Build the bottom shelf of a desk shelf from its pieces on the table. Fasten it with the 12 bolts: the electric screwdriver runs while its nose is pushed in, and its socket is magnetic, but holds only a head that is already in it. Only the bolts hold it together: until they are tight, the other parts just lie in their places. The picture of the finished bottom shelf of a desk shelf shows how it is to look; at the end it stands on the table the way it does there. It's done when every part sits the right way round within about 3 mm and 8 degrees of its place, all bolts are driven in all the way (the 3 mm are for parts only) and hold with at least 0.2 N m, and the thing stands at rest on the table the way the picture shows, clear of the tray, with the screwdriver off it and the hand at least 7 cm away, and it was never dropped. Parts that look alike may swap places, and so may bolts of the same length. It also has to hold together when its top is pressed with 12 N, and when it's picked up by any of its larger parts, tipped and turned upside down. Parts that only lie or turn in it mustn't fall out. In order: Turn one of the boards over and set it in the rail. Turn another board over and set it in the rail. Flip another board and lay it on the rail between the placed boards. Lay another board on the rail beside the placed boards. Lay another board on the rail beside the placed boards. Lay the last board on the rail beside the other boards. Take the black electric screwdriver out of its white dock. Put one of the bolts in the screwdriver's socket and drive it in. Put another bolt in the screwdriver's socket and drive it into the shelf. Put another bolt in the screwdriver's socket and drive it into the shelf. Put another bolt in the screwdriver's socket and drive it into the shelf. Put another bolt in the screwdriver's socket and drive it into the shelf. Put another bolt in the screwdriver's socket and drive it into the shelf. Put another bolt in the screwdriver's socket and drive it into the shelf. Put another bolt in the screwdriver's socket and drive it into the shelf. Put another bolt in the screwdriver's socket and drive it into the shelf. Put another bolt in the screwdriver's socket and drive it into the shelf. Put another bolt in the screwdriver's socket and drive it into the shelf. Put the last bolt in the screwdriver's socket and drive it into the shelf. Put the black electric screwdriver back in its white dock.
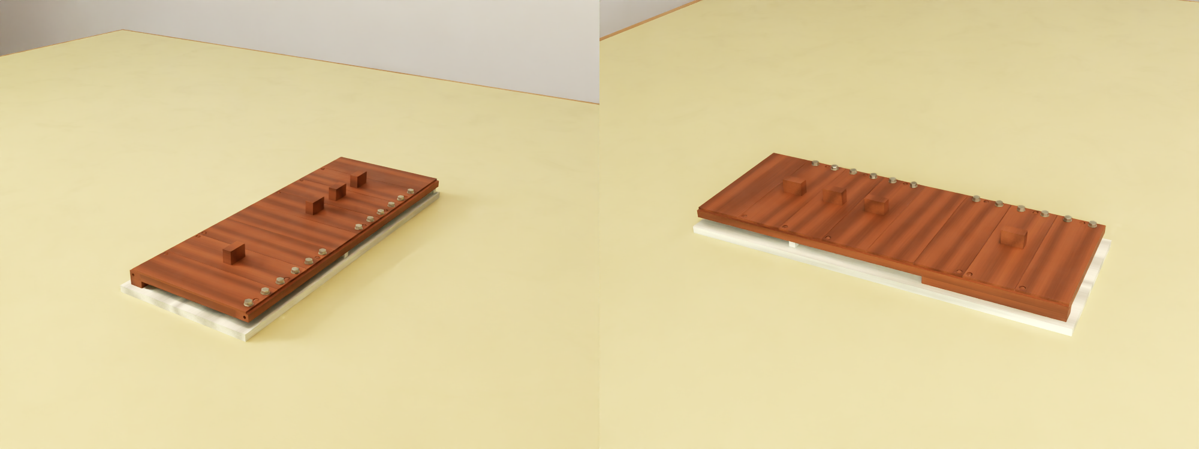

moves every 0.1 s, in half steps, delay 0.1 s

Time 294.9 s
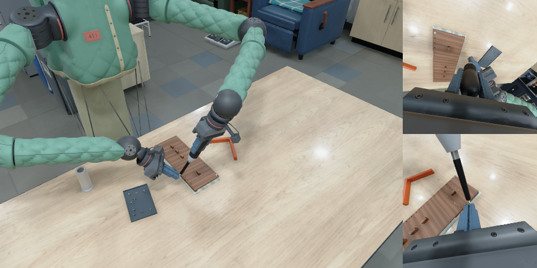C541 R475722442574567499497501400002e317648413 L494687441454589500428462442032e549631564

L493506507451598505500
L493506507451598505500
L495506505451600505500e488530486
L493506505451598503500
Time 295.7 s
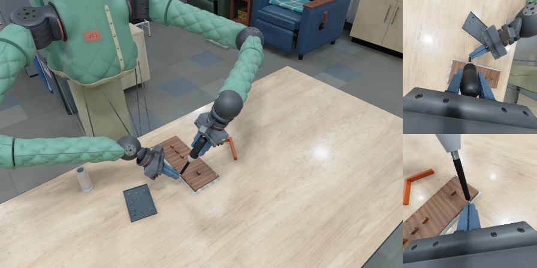C541 R475722442574567499497501400002e317648413 L494687441453588502445469577032e548641565

hold
L493504505502502502500
hold
hold
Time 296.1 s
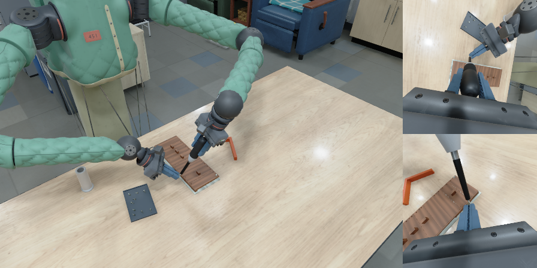C541 R475722442574567499497501400002e317648413 L494687441453588502447470579032e548642565

hold
hold
hold
hold
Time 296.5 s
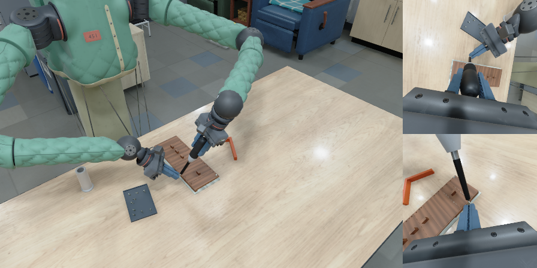C541 R475722442574567499497501400002e317648413 L494687441453588502447470579032e548642564

hold
hold
hold
hold
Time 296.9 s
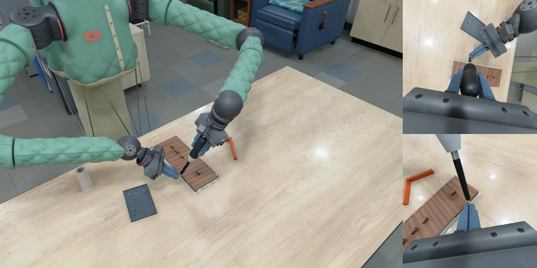C541 R475722442574567499497501400002e317648413 L494687441453588502447469579032e548642565

hold
hold
hold
hold
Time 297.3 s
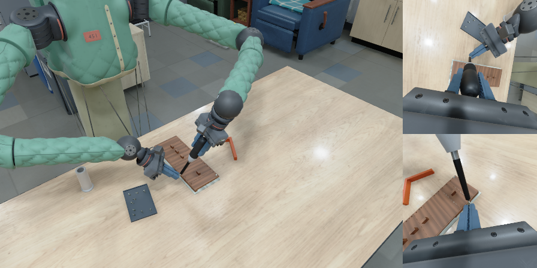C541 R475722442574567499497501400002e317648413 L494687441453588502447469579032e548642565

hold
hold
hold
hold
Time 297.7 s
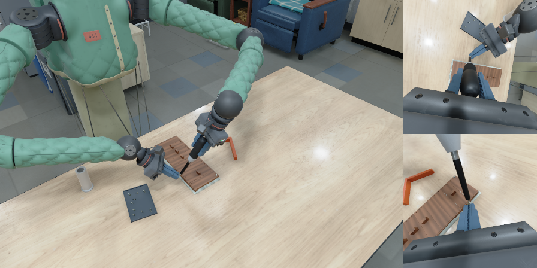C541 R475722442574567499497501400002e317648413 L494687441453588502447469579032e548642565

hold
hold
hold
hold
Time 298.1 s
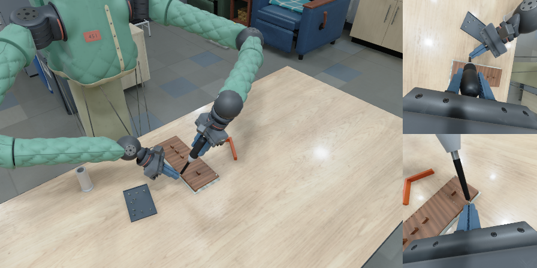C541 R475722442574567499497501400002e317648413 L494687441453588502447469579032e548642565

hold
hold
hold
hold
